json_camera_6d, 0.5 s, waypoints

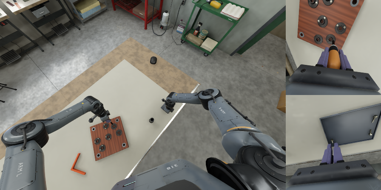R 266 172 997, 14 49 86, 70 -67 26, 9. L -304 213 830, 6 57 82, -49 -70 52, 31. Base. Camera 1023, 0 -36 -93
{"right": {"position": [0.266, 0.172, 0.997], "rotation": [-0.703, -0.561, 0.436, 0.696, -0.669, 0.262], "gripper": 0.009}, "left": {"position": [-0.304, 0.213, 0.830], "rotation": [-0.870, 0.432, -0.239, -0.490, -0.699, 0.521], "gripper": 0.031}, "base": [0.000, 0.000, 0.000]}

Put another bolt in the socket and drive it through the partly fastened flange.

{"right": {"position": [0.266, 0.174, 1.006], "rotation": [-0.703, -0.562, 0.435, 0.696, -0.668, 0.261], "gripper": 0.010}, "left": {"position": [-0.305, 0.213, 0.836], "rotation": [-0.870, 0.432, -0.239, -0.490, -0.699, 0.521], "gripper": 0.000}, "base": [0.000, 0.000, 0.000]}
